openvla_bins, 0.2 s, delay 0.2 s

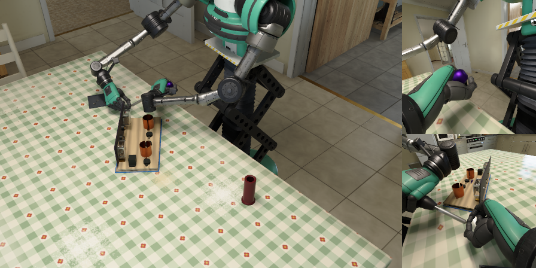R -304 -116 1789, 67 55 50, 6 63 -77, 0, tips 17 39 106, 19 51 108, 7 45 63, -10 43 56, -22 42 51. L -119 -182 1791, 47 21 86, 20 92 -33, 0, tips 36 -64 103, 20 -37 69, 5 -35 69, -9 -31 65, -21 -30 63. Base. Camera 1069, -1 -77 -63

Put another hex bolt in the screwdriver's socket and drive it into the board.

128 128 128 128 128 128 0 128 128 128 128 128 128 128 128 128 128 128 128 128 128 128 128 128 128 128 128 128 0 128 128 128 128 128 128 128 128 128 128 128 128 128 128 128 128 128 128
